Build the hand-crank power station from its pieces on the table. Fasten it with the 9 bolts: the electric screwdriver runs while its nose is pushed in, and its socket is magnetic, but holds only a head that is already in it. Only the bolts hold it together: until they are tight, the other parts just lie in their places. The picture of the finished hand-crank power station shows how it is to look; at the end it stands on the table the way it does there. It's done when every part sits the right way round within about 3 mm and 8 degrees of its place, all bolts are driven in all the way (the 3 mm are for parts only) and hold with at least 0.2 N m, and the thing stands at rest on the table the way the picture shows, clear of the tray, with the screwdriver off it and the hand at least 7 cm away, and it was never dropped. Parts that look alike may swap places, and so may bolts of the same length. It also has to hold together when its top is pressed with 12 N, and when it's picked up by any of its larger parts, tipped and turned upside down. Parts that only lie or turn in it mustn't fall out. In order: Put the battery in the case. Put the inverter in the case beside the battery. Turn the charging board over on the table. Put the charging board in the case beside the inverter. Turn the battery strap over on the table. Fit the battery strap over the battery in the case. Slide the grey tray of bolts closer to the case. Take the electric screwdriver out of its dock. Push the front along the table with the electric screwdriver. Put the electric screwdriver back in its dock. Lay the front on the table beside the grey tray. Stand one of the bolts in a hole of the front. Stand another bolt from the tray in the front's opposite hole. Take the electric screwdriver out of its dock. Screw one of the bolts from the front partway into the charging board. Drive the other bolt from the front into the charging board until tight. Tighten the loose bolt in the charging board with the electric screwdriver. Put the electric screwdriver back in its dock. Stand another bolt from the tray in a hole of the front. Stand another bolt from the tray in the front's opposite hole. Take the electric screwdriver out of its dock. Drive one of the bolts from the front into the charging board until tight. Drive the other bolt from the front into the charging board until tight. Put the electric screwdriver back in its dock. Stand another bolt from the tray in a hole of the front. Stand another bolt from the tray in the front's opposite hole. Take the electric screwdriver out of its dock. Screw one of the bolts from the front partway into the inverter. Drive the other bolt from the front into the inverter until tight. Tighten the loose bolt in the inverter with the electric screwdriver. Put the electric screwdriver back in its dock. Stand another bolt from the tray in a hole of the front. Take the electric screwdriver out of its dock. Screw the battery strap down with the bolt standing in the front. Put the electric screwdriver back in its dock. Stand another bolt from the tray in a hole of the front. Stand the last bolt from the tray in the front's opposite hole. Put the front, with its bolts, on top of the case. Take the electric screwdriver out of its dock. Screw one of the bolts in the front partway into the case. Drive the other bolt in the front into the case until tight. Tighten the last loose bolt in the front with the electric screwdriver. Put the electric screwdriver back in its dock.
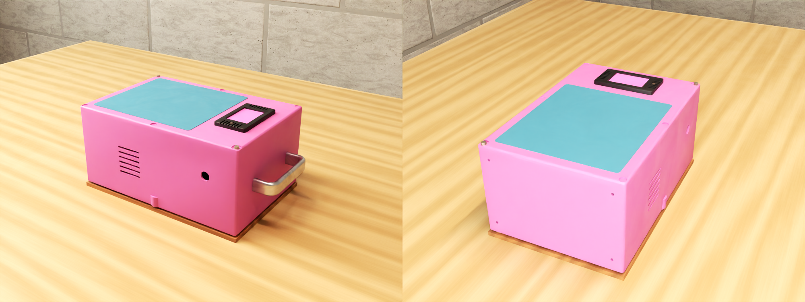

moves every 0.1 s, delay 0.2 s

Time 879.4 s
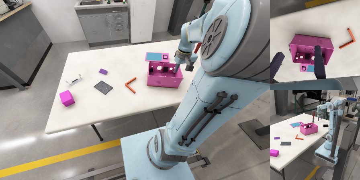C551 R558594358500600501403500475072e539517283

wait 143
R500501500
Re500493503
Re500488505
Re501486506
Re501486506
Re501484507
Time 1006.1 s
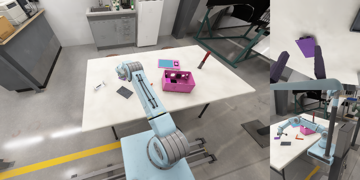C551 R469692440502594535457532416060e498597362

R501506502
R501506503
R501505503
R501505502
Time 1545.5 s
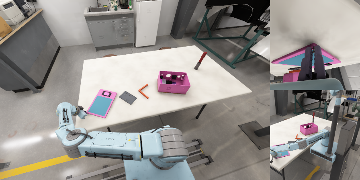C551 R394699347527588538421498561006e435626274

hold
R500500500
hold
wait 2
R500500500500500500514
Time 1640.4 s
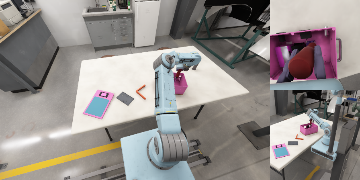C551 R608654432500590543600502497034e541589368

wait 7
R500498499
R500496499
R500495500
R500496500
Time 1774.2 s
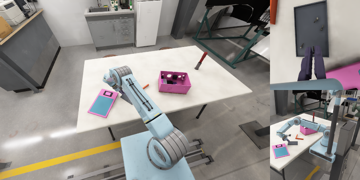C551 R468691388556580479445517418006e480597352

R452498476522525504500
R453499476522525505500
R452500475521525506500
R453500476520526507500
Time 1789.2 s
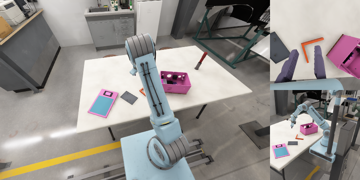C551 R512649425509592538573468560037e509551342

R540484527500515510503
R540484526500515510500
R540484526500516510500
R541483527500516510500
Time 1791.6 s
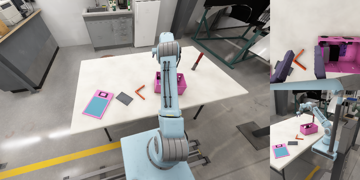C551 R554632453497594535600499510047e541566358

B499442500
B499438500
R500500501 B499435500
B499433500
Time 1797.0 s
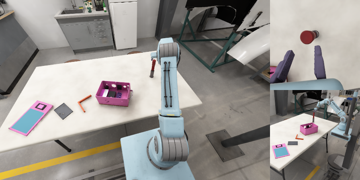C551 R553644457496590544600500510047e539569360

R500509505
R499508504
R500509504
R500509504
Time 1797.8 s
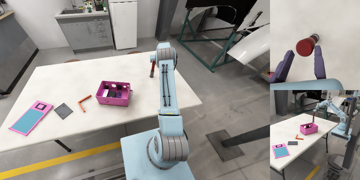C551 R553652461496589545600499510047e539577363

R499508504
R499509504
R500509504
R500508504
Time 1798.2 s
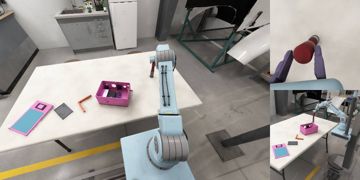C551 R553656463496589545600499510047e539581365

R500509504
R500509504
R500507503
R500504501
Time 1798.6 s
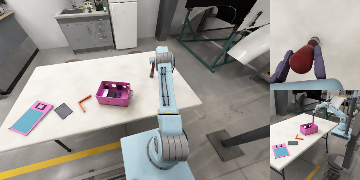C551 R553659464496589545600499510047e540585366

hold
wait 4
R500500500500500500460
R500500500500500500460
R500500500500500500460
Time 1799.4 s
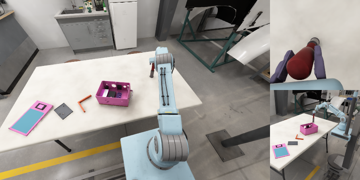C551 R553660465496589545600499510047e540586367

R500500500500500500464
hold
hold
hold
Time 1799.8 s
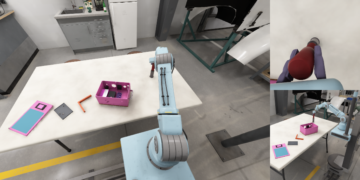C551 R553660465496589545600499510034e540586367

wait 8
R500496501
R500489501
R500483500
R499481499
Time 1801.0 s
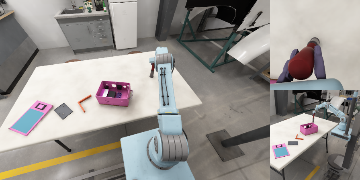C551 R553660465496590544600499510034e540586366

R499478500
R499471501
R500464500
R501461499
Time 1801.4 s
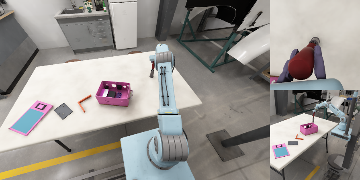C551 R552651465496589545600499510034e539581365

R501464500
R500473500
R500484501
R500493500
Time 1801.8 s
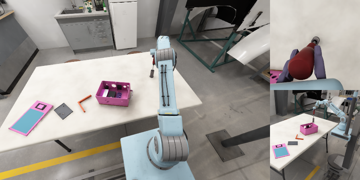C551 R553636465496589545600499510034e539576363

hold
hold
hold
hold
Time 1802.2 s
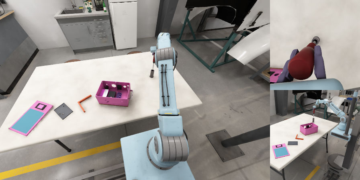C551 R553633465496589545600499510034e539576363

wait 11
B500504500
B500510500
B500518500
B500526500
B501533500
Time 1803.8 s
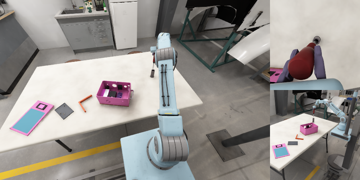C551 R552633465496589545600499510034e539576363

B501540500
B500546500
B500551500
B501556500
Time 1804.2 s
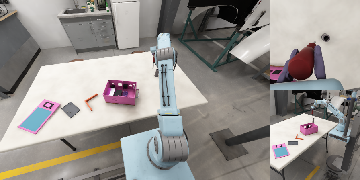C551 R552633465496589545600499510034e539576363

B501559500
B501563500
B501566500
B501569500
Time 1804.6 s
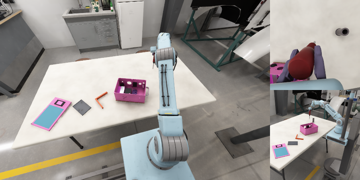C551 R552633465496589545600499510034e539576363

B501570501
B501570501
B501569500
B501568500
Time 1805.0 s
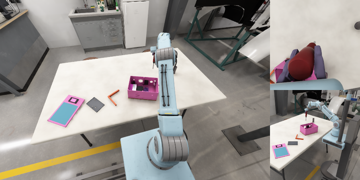C551 R553633465497589545600499510034e539576363

B501567500
B501564500
B501559500
B500555500
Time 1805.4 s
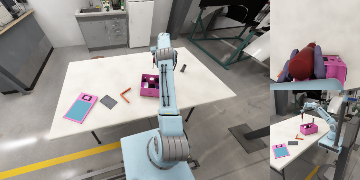C551 R553633465497589545600499510034e539576363

B500549500
B501545500
B501538500
B500532500
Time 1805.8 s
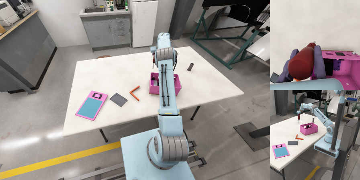C551 R553633465497589545600499510034e539576363

B500525500
B501517500
B500510500
hold
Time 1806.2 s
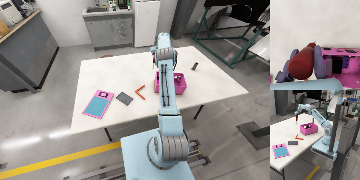C551 R553633465497589545600499510034e539576363

R501498499500500501500
hold
hold
hold
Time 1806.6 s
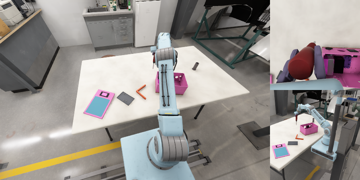C551 R553633465496589545600500510034e539576363

hold
hold
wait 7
R498499499
R490500493499497499500
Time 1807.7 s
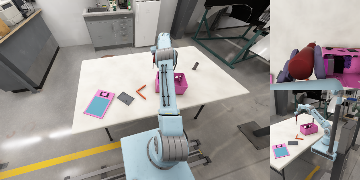C551 R553633465496589545600500510034e539576363

R480502485498494499500
R468503476498490498500
R459504470497488498500
R453503469497487497500
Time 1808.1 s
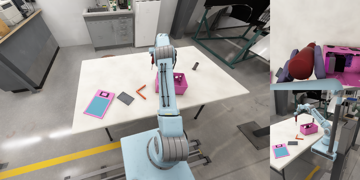C551 R544635459494590542598498519034e534569359

R452504469496486497500
R453504469496486498500
R455504468497486498500
R455504466497486498500
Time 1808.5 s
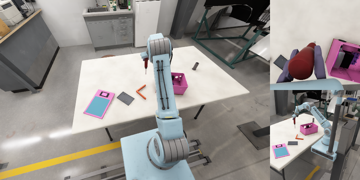C551 R524637446490593536592495538034e525559352

R454504465497485499500
R454505467497485499500e488487486
R454505470497486499500
R454505470498486499500
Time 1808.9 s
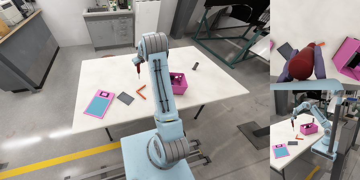C551 R502639430485594529580494560034e518551345

R454504468498485500500
R455503467498485500500
R456503469498486500500
R454504469498486500500
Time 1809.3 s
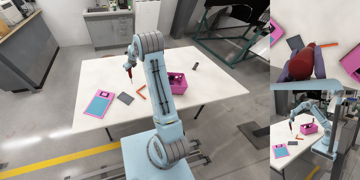C551 R482642416479595523565496576034e511548340

R454504468498485500500e486498492
R454505467499485500500
R454504466499486501500
R454504466499486501500
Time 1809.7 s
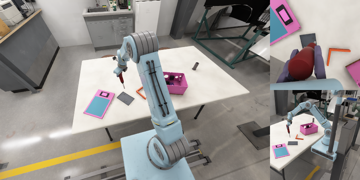C551 R464644404476595517549497587034e504547336

R455503467499485501500
R455503467499485501500
R454503467500485502500e485504495
R454503467500486502500
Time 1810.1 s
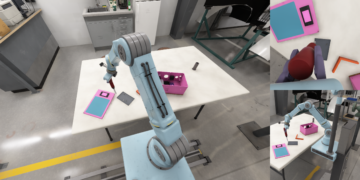C551 R444646390471595510529498596034e497547332

R455503468500486502500
R454503467500485503500
R454504468500485503500
R454504469500486503500
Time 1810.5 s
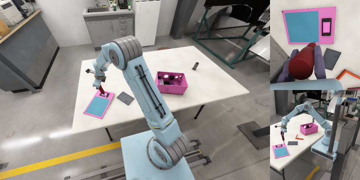C551 R424647376467594504507498600034e489550329

R453504468500486503500e480514498
R455505468501486503500
R456504468501486504500
R458504468501487504500
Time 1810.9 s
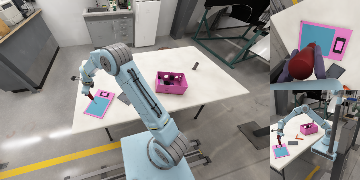C551 R404650362463593497486497599034e480556328

R462505471501488503500
R473508480501491502500
R485510489500495502500
R495507496
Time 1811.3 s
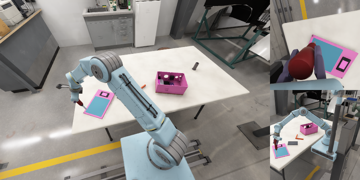C551 R388653351460591492469494595034e472562325

hold
R500499499500499500500
hold
hold
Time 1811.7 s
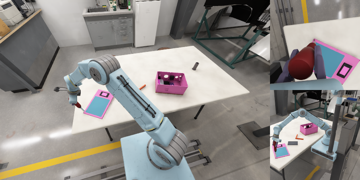C551 R386655349458591491467494594034e470564326

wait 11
R500500500
R498501499
R496503498
R496504498
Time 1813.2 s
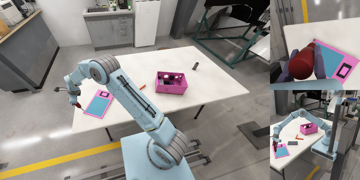C551 R386655349459591491467494594034e470565326

R497503499
R499502500
R500502500
R501501500
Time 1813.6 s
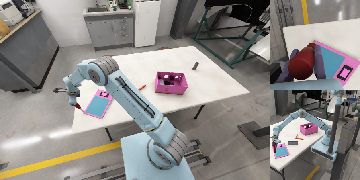C551 R385657349459591491467494594034e469566326

R502500500
R502501501499500501500
R503502503498500502500
R505502505497500503500
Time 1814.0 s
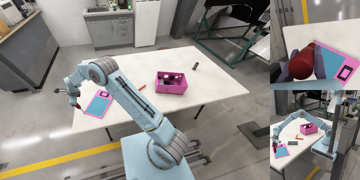C551 R385658349458590491467495594034e469567327

R506504506497500504500
R506505507497500504500
R507506507497500504500
R507506507497500504500
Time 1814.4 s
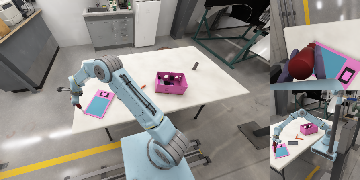C551 R387658351453587486468497595034e474568333

R505505505497500503500
R502505503
hold
hold
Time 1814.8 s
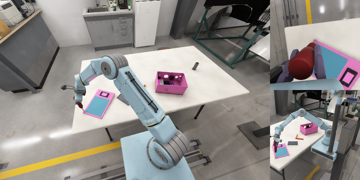C551 R390659353450585482467500595034e477569337

R498503499
R497503498502500500500
R494502496504500498500
R492502495505500496500
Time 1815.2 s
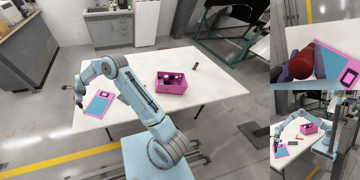C551 R389659353450585482467500595034e477569337

R492502495505500497500
R495502498
hold
hold
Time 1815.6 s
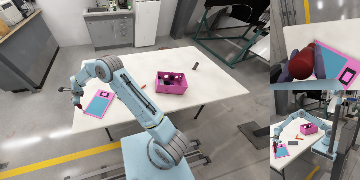C551 R387659351455588487467497594034e472568332

hold
R498500499
R495499496502500498500
R491497492504500496500
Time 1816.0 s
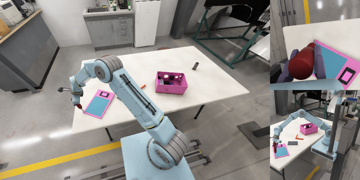C551 R387659351454588487467497594034e472568331

R492495493504501497500
R496494497
R500494501
R500494500
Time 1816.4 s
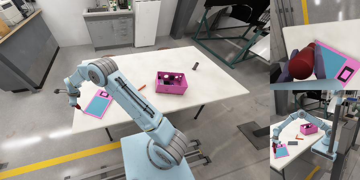C551 R384658349458591491468494594034e468567326

R500494499
R501495499
R501494500
R500493500
